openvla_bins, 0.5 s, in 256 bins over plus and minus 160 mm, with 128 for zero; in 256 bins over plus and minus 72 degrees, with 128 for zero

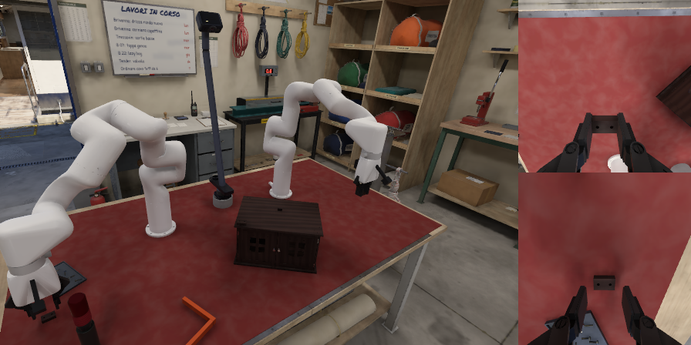R -614 380 795, -5 91 42, -77 23 -60, 47. L 437 71 1176, -5 90 43, -84 20 -51, 32. Camera 762, 5 -90 -42

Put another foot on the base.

128 128 128 128 128 128 134 74 156 62 127 148 138 59
